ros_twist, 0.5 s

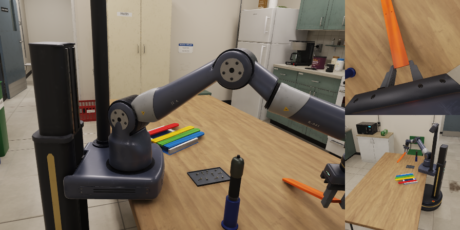R 629 -230 108, 1 28 -96, 100 -8 -1, 37. Base. Camera 157 -796 522, 5 95 -30, 100 -4 4

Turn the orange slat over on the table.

twist: {linear: {x: -0.004, y: -0.037, z: -0.125}, angular: {x: -0.36, y: 0.02, z: 0.00}}
gripper: {position: 0.001}
cmd_vel: {linear: {x: 0.000, y: 0.000}, angular: {z: 0.000}}
